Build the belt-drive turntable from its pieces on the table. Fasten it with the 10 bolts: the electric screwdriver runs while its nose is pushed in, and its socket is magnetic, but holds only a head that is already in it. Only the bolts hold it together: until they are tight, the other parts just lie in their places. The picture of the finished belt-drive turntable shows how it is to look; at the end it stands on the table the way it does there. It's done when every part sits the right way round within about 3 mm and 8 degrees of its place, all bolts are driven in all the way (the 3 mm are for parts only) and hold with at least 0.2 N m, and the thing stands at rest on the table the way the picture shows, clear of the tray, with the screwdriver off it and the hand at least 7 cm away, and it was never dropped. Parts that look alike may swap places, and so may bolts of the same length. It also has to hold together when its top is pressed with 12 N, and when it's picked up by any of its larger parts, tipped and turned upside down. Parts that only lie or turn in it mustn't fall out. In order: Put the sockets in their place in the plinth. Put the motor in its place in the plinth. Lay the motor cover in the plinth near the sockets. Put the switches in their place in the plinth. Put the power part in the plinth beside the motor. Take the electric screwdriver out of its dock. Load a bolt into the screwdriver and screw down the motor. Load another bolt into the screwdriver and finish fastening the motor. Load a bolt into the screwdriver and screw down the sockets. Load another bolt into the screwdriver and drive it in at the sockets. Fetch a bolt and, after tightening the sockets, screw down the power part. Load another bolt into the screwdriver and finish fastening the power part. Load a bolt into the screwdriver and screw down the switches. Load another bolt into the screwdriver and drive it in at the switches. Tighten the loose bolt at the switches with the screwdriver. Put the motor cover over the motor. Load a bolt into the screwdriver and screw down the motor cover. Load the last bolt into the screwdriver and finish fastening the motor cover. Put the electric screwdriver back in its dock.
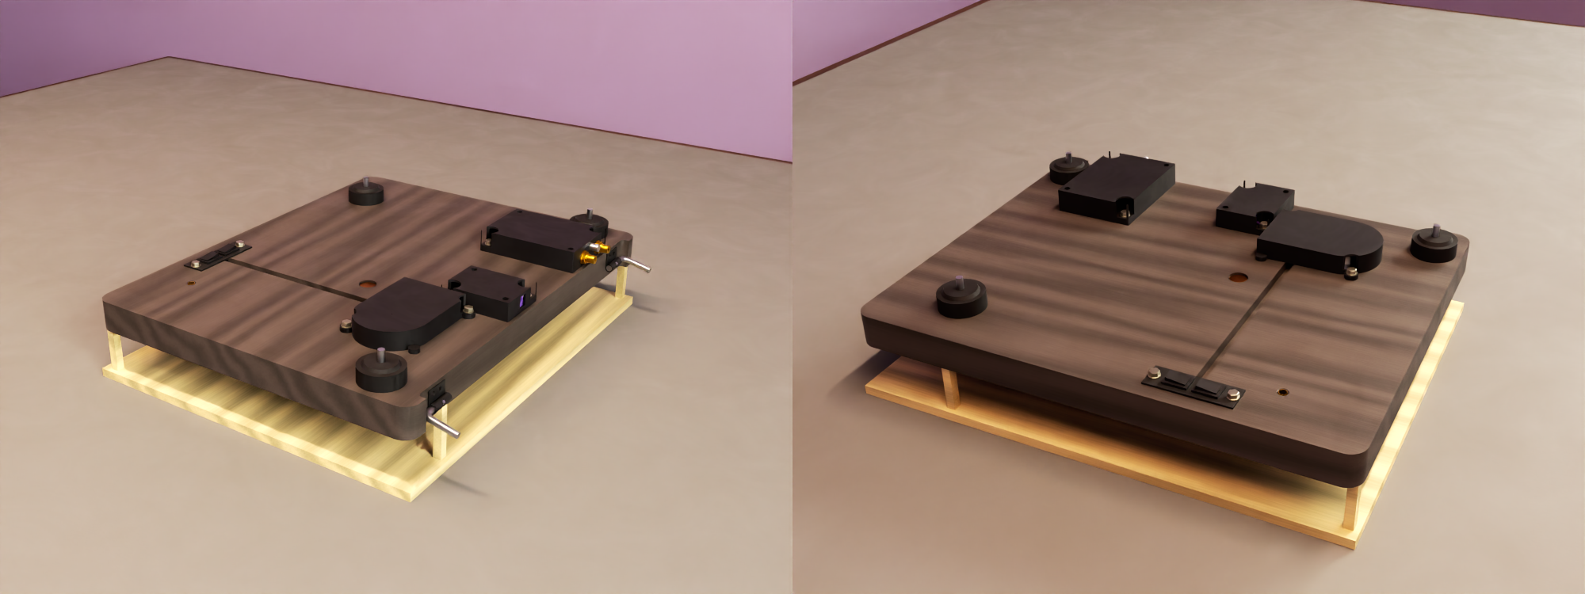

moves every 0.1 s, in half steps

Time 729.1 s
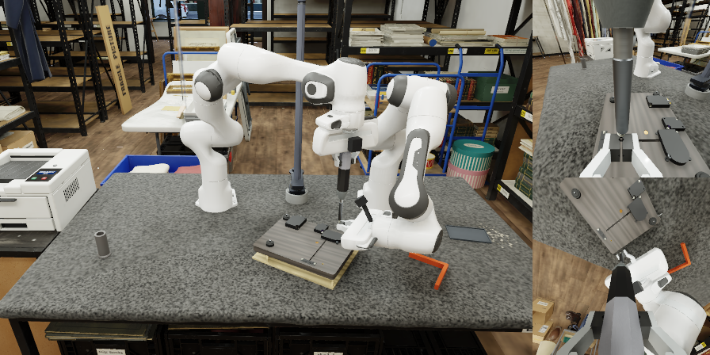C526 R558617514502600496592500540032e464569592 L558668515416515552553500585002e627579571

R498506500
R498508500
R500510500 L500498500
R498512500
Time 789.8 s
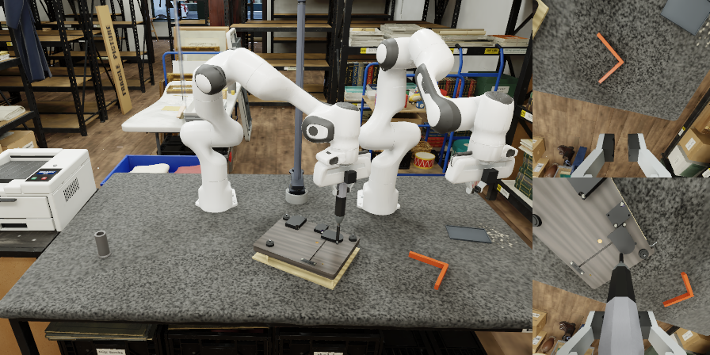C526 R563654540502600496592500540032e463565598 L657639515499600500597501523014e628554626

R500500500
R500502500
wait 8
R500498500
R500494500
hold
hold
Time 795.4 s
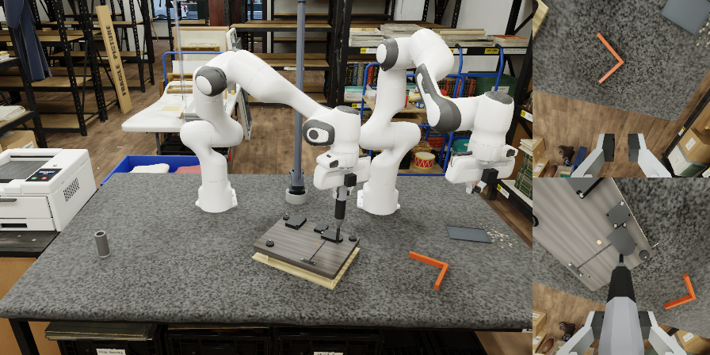C526 R564657540501600496592500540032e464566597 L657639515499600500597501523014e628554626

hold
hold
hold
hold
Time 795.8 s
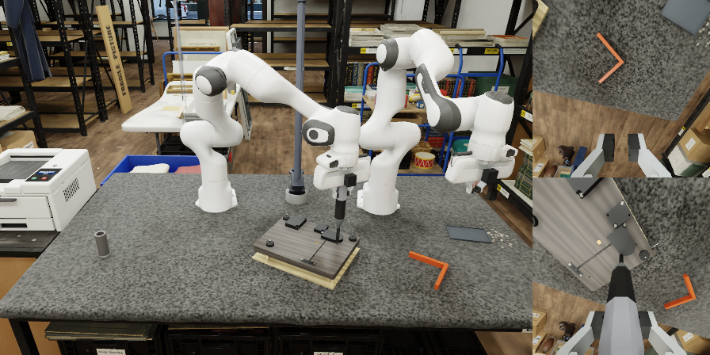C526 R564657540502600496592500540032e464566597 L657639515499600500597501523014e628554626

hold
R498508500
R498508500
R498508498
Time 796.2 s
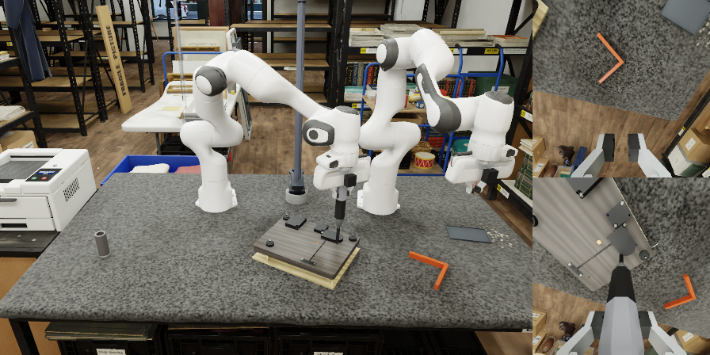C526 R564657540502600496592500540032e464566597 L657639515499600500597501523014e628554626

hold
hold
hold
hold
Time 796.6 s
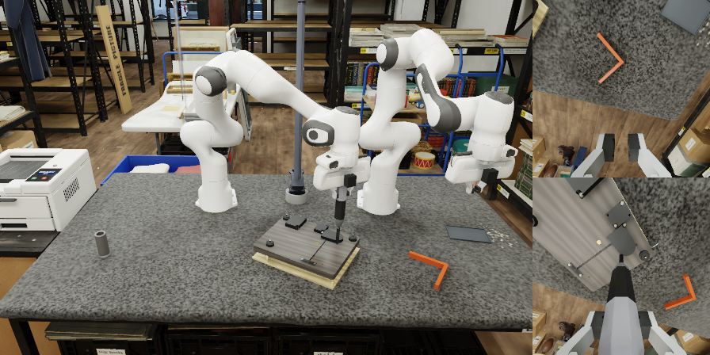C526 R563657540502600496592500540032e463566596 L657639515499600500597501523014e628554626

hold
hold
hold
hold
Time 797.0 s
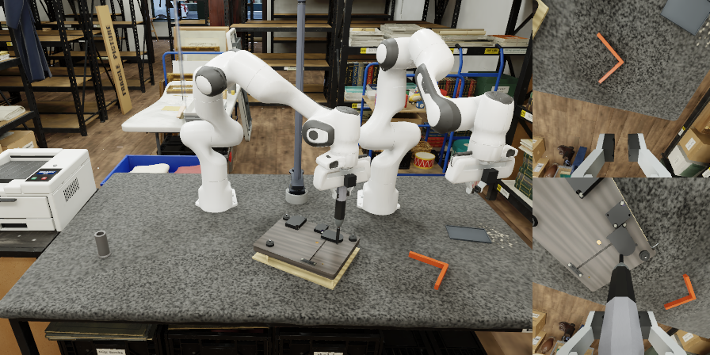C526 R563657540502600496592500540032e463566596 L657639515499600500597501523014e628554626

hold
R500508500
hold
R498508498
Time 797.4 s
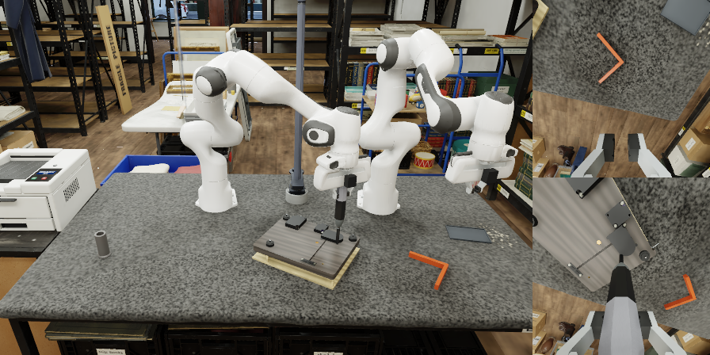C526 R564657540501600496592500540032e464566596 L657639515499600500597501523014e628554626

hold
R498508500
R500508500
hold
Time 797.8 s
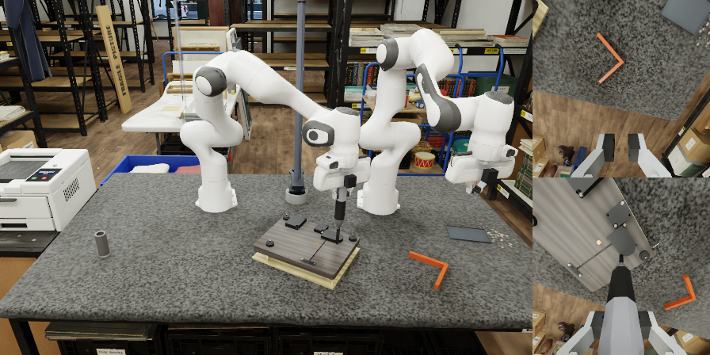C526 R564657540502600496591500541033e464566596 L657639515499600500597501523014e628554626

hold
R498508500
hold
hold
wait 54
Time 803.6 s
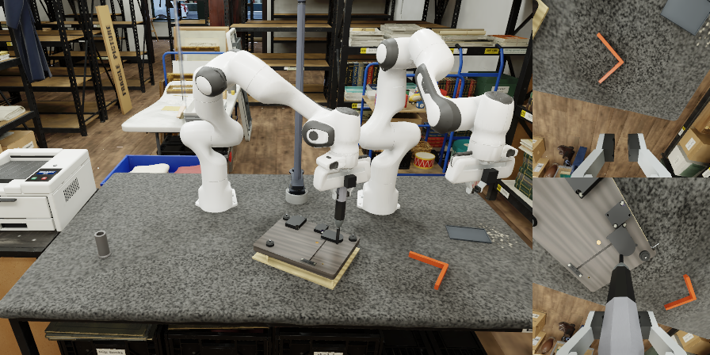C526 R564658540502600496592500540033e464566596 L657639515499600500597501523014e628554626

hold
R498502500
R498486502
R494466502
R480442499500502500500
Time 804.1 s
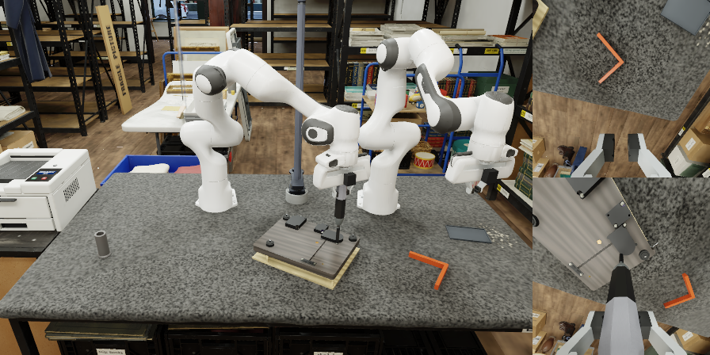C526 R563655540502600495592500540033e463565598 L657639515499600500597501523014e628554626

R462426498500504502500
R434438497500508500500
R410462500500512500500 L500500500
R394480501500518502500
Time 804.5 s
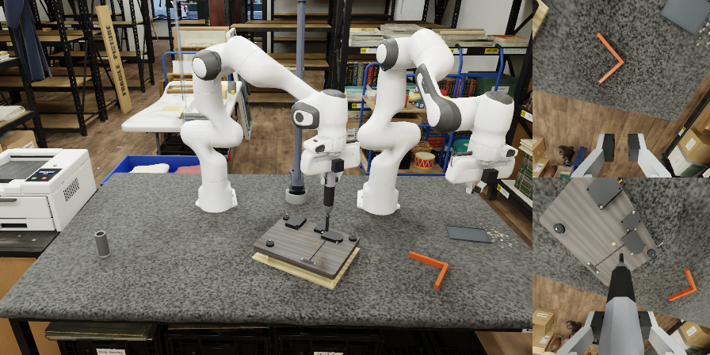C526 R550643540503600496594499535033e460558615 L657639515499600500597501523014e628554626

R390488501500522502500
R392492501500524502500
R396494501500524502500
R398498503500524502500
